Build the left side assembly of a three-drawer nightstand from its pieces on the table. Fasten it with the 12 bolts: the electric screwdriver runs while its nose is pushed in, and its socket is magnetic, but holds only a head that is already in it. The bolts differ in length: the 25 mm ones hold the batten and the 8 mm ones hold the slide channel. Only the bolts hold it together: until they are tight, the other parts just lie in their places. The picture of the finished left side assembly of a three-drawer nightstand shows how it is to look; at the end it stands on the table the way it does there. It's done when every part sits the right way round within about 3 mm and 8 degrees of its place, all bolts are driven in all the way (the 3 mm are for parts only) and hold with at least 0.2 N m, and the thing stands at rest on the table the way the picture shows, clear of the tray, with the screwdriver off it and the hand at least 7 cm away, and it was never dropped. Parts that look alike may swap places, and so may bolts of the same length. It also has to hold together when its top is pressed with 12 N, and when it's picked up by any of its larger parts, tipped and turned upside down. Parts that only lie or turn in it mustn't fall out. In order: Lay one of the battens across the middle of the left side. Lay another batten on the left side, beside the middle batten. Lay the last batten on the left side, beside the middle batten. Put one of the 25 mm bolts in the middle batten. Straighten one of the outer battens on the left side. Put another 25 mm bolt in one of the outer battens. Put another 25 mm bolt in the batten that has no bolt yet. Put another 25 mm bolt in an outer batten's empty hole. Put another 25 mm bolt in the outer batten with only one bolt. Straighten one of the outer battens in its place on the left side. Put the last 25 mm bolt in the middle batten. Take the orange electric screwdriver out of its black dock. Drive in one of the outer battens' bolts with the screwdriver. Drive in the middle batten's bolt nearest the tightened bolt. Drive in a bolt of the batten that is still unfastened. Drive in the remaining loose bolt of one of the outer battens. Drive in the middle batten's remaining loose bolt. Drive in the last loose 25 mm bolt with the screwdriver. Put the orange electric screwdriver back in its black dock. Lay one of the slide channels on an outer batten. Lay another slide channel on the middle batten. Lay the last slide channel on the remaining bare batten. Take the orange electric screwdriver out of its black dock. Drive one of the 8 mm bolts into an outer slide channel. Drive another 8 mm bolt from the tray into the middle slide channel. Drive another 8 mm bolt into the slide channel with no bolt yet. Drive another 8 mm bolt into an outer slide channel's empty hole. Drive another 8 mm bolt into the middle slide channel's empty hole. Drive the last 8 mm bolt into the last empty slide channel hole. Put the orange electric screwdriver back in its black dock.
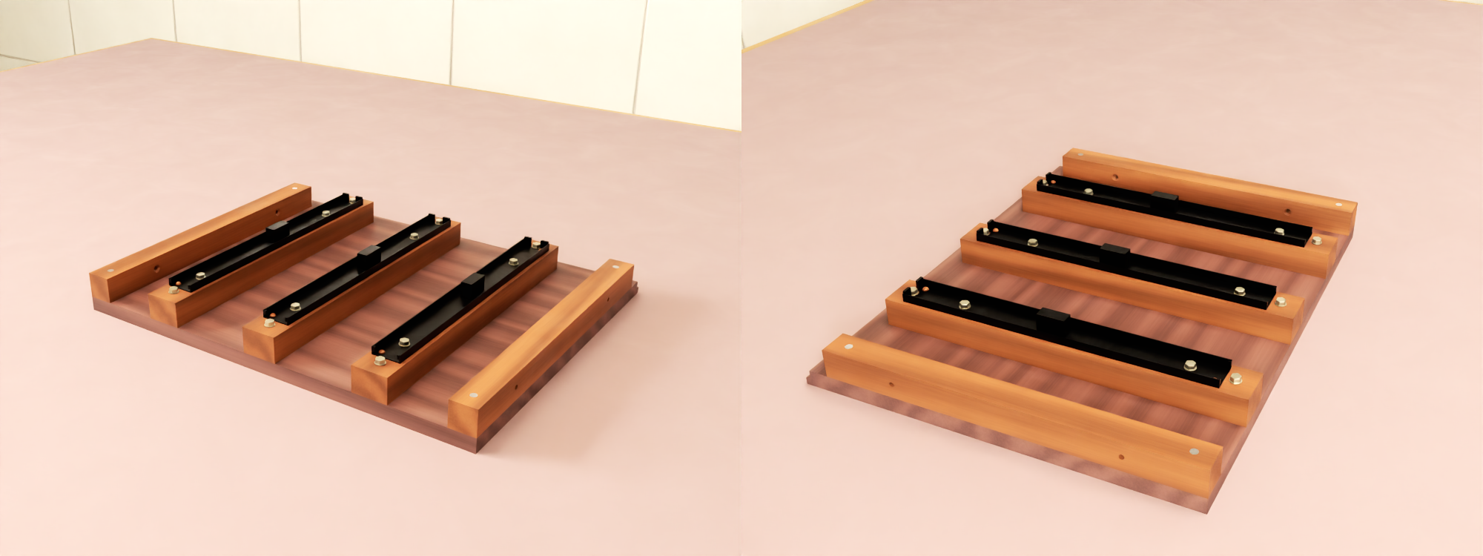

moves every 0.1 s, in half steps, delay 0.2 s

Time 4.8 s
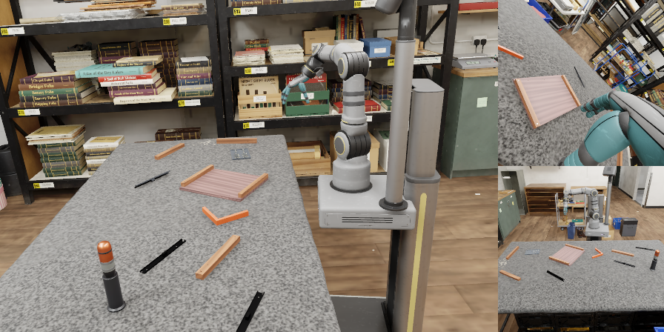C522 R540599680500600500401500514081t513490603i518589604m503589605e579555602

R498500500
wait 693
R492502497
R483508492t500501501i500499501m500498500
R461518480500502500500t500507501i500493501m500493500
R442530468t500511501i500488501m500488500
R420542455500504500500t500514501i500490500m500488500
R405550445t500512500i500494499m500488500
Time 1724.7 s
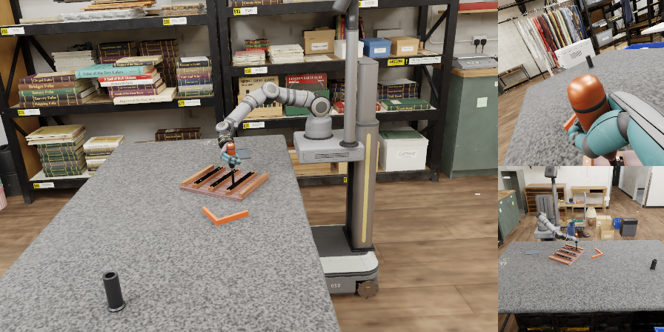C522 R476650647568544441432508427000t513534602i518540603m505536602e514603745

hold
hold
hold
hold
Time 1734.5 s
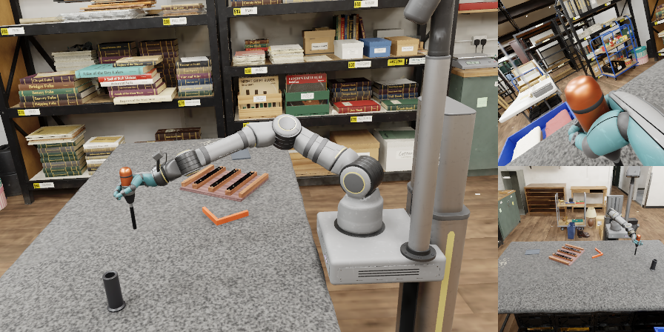C522 R397622515438536430428508569000t512534602i518539603m505536602e518595556

B500538500
B500534500
B500530500
B500525499
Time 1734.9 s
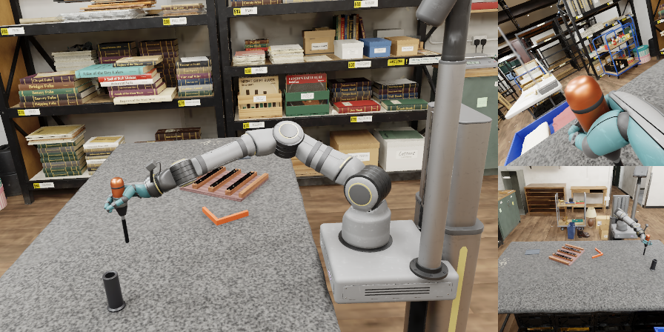C522 R396622497438536430428508569000t512534602i518539603m505536602e518595538

B500520499
B500516500
B500511500
B500506500
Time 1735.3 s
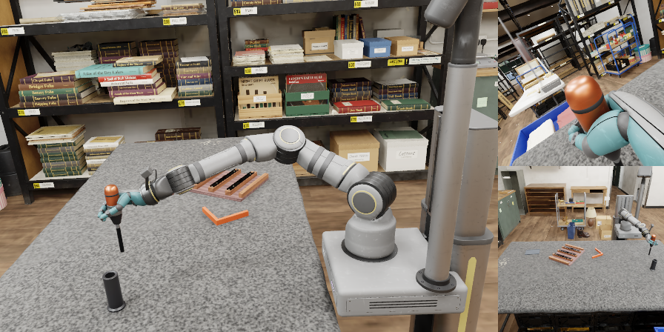C522 R396622486437536431428508569000t512534602i518539603m505536602e517595528

Ri498486493
hold
Ri498486492
Ri498485492
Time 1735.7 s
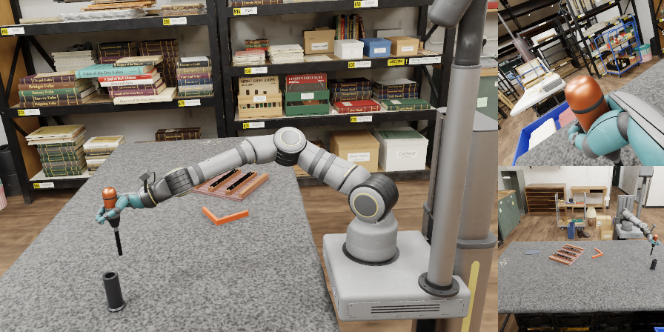C522 R396622483438536431428508569000t513534602i518540603m505536602e517595524

hold
hold
hold
hold
hold
hold
hold
hold
hold
hold
hold
hold
hold
hold
hold
hold
hold
hold
hold
hold
hold
hold
hold
hold
Ri498485491
hold
hold
Ri498486492
hold
hold
hold
hold
hold
hold
hold
hold
hold
hold
hold
hold
hold
hold
hold
hold
hold
hold
hold
hold
hold
hold
hold
hold
hold
hold
hold
hold
hold
hold
hold
hold
Rt500519492
hold
hold
Rt500519491
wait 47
Ri498486493
hold
hold
Ri498485492
hold
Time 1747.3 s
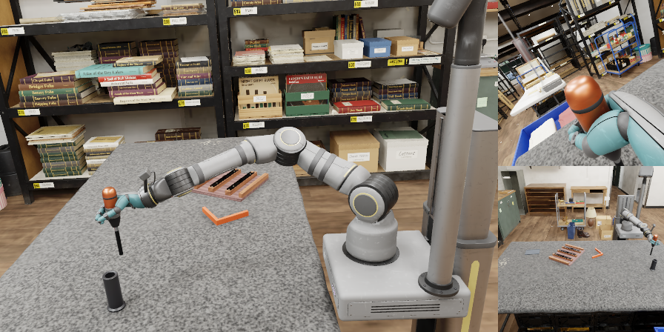C522 R396622483438536430428508569000t513535602i518540604m505536602e517595524

hold
hold
hold
Ri498484491
hold
hold
Ri498485492
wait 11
R500498498
R495500493
R488502483
R480508468
R473512457
R472518453500500502500
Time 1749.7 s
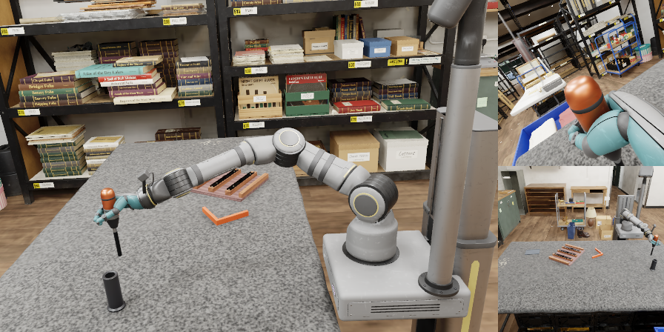C522 R395622482438536431428508569000t513535602i518540604m505536602e517596523

R477520460
R485520476
R493516489
hold
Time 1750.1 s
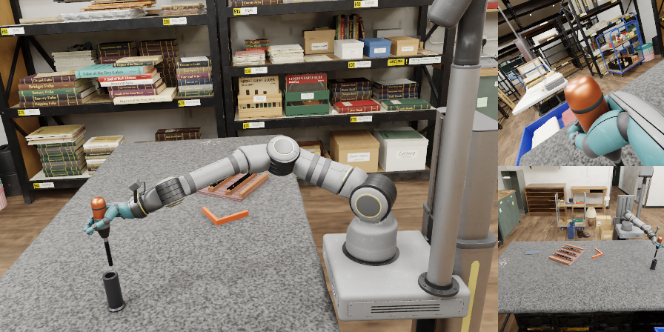C522 R390625475438535430428507569000t513535602i518540604m505536602e512599518

hold
hold
hold
hold
hold
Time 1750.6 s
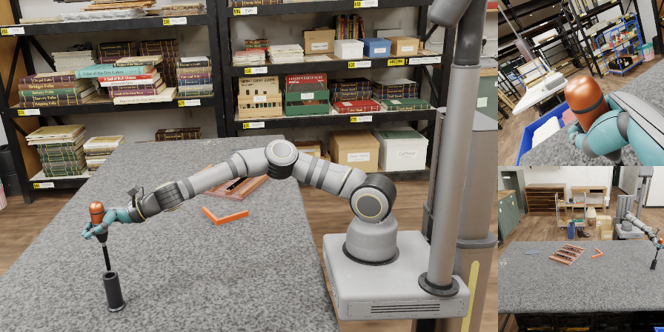C522 R390627474437535430428507569000t513535602i518540604m505536602e511602517

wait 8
R502500500
R502506500i498484491
R502510500
R502514500
R502514500
R502514500
R502512502498500500500
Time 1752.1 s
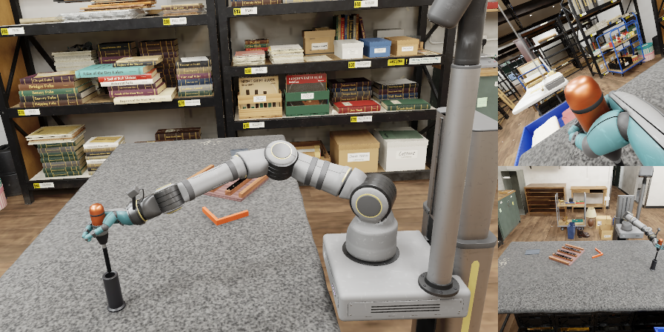C522 R390629474437535430428507569000t513535602i518540603m505536602e511602517

R502514502
R502514502
R502510502
Rt500518492
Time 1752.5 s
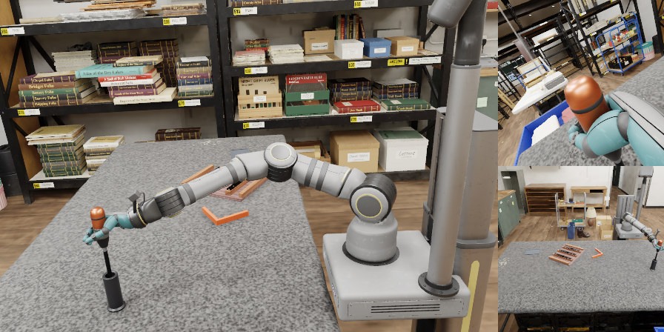C522 R390631474437534430428507569000t513535602i518540603m505536602e510604517

hold
hold
hold
hold
hold
